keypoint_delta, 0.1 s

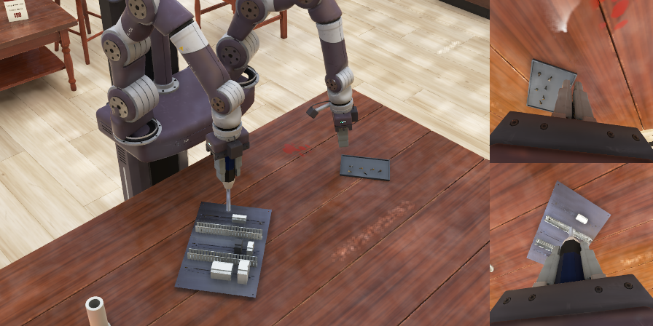R -35 1009 1182, 0 100 0, 86 0 50, 33. L 305 1151 1496, 15 99 -1, 0 1 100, 8. Base. Camera 1218, 0 64 77, 100 -1 0

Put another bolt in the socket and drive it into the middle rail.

R500499500529500517473500484 L500500500500500505500500496 B501476550
